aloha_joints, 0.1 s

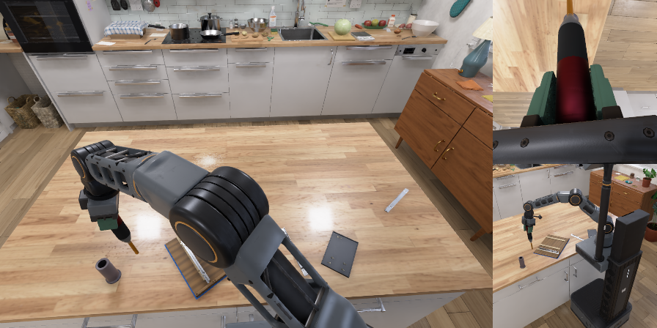R joints -52 41 68 12 64 122, 398 483 316, -6 22 -97, -97 -26 0, 35. Torso joints 555. Base. Camera 23 161 829, 73 -5 -68, -7 -100 0
[-0.902, 0.710, 1.189, 0.206, 1.108, 2.129, 0.37, 0.555, 0.000, 0.000, 0.000]

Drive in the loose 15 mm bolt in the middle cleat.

[-0.836, 0.626, 1.360, 0.237, 1.074, 1.917, 0.00, 0.556, 0.000, 0.000, 0.000]
